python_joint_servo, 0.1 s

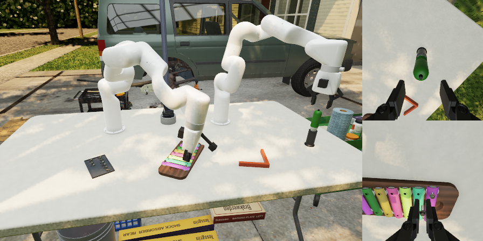R joints 30 39 11 87 -9 66 -17, 516 22 834, -13 -14 -98, 87 -49 -4, 11. L joints -99 15 59 105 -14 68 85, 425 694 999, 0 0 -100, 87 50 0, 60. Camera 1308 -144 1360, -90 16 -41, 17 99 0
right.servo_j([0.526, 0.679, 0.186, 1.513, -0.156, 1.153, -0.303])
right.gripper.move(0.011)
left.servo_j([-1.721, 0.259, 1.033, 1.830, -0.241, 1.184, 1.478])
left.gripper.move(0.060)

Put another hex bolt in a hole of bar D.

right.servo_j([0.586, 0.736, 0.165, 1.433, -0.186, 1.202, -0.217])
right.gripper.move(0.000)
